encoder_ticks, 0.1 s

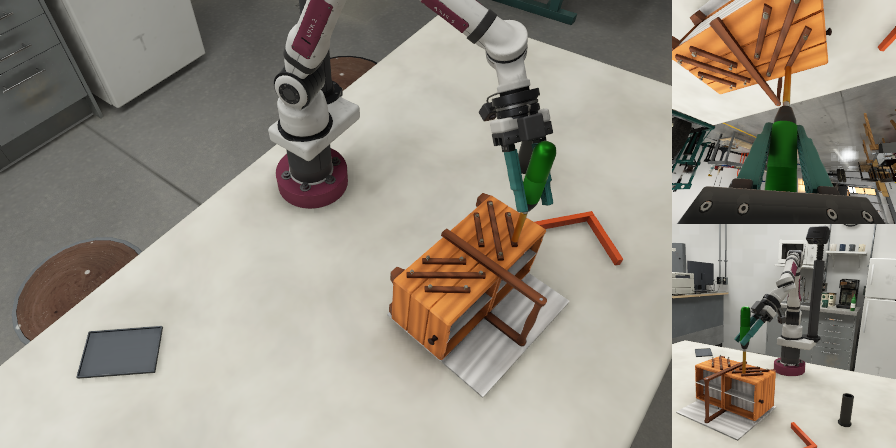R joints -13 18 101 -61 48 67, 507 -4 281, 56 -38 -74, 56 83 0, 32. Camera 645 -603 921, -44 45 -78, 77 64 -6
1899,2250,3193,1353,2591,2809,32

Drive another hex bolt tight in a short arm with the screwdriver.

1900,2253,3195,1350,2586,2816,1
